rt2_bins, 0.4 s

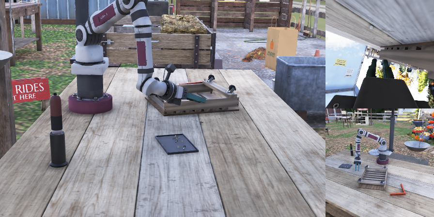R 419 -115 73, 79 51 -34, -60 78 -20, 15. Camera 271 -1607 475, 1 96 -28, 100 0 2

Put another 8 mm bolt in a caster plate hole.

0 107 90 105 148 161 55 207
